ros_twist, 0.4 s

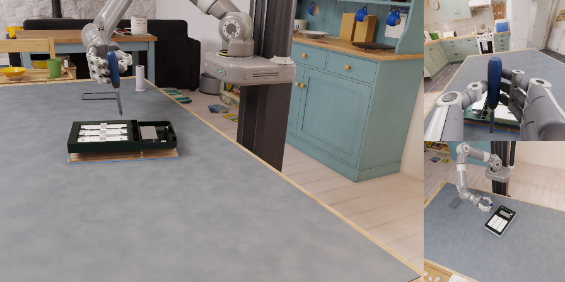R 574 166 224, -1 97 -23, 99 -3 -15, 21, tips 0 -24 176, 30 20 178, 0 20 178, -30 21 177. Base. Camera 809 1403 490, -40 -84 -37, -91 41 5

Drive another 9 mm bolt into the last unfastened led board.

twist: {linear: {x: -0.013, y: 0.086, z: 0.025}, angular: {x: 0.40, y: -0.30, z: 0.06}}
gripper: {position: 0.006}
thumb: {thumb_x: 0.000, thumb_y: 0.000, thumb_z: 0.000}
index: {index_x: 0.000, index_y: 0.000, index_z: 0.000}
middle: {middle_x: 0.000, middle_y: 0.000, middle_z: 0.000}
ring: {ring_x: 0.000, ring_y: 0.000, ring_z: 0.000}
cmd_vel: {linear: {x: 0.000, y: 0.000}, angular: {z: 0.000}}
